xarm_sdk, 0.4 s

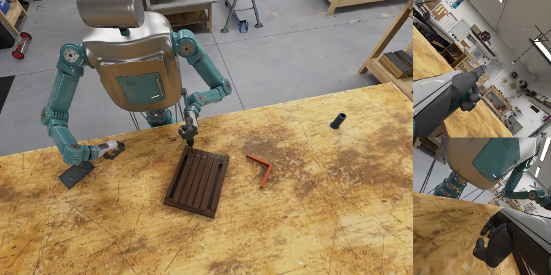R 409 -152 54, -2 18 -98, -56 81 17, 2, tips 17 35 107, 18 60 108, 7 44 74. L 525 151 308, 59 -80 8, -80 -60 -5, 0, tips 65 -96 80, 22 -32 67, 5 -29 65. Base. Camera 965 223 961, -54 6 -84, 14 99 -3
right.set_servo_cartesian([409.5, -152.2, 54.1, 170.5, 4.8, -145.9])
right.set_gripper_position(19)
right.move_thumb(17.5, 34.6, 106.6)
right.move_index(18.1, 59.7, 108.1)
right.move_middle(6.5, 43.7, 74.1)
left.set_servo_cartesian([524.7, 150.8, 307.8, -31.4, -84.9, 158.0])
left.set_gripper_position(0)
left.move_thumb(64.6, -95.5, 79.9)
left.move_index(21.7, -32.2, 67.3)
left.move_middle(4.9, -28.5, 64.7)
base.move(0.0, 0.0, 0.0)

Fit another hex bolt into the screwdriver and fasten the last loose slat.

right.set_servo_cartesian([433.7, -242.0, 41.4, 179.0, -0.6, -124.7])
right.set_gripper_position(21)
right.move_thumb(17.9, 34.0, 106.6)
right.move_index(18.3, 60.3, 108.1)
right.move_middle(6.5, 43.8, 74.3)
left.set_servo_cartesian([532.1, 200.5, 293.1, -35.5, -84.5, 171.4])
left.move_thumb(64.5, -96.1, 80.1)
left.move_index(22.3, -35.8, 62.3)
left.move_middle(5.3, -34.3, 57.5)
